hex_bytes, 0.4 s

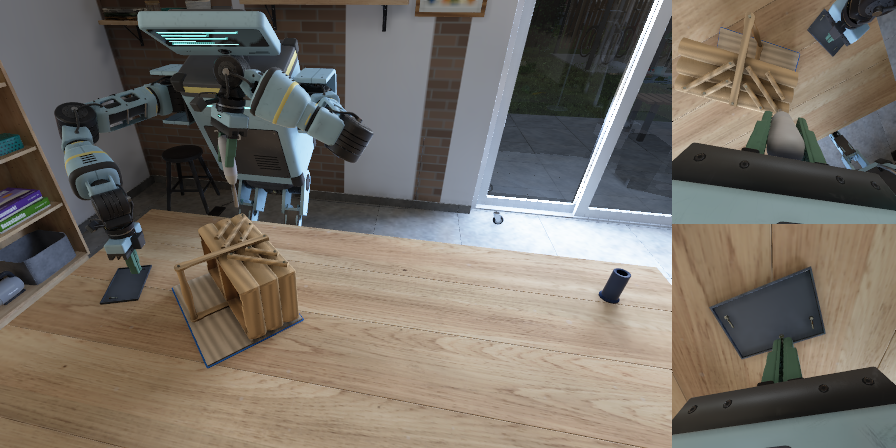R -570 663 796, 0 100 -1, -5 1 100, 2. L -277 358 853, -20 97 -14, -61 -1 80, 33. Base. Camera 1468, 0 54 84, 100 0 0

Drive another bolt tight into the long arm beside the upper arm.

7EB7F979880E7FBB72F5FB80937846800800800FF9800800800
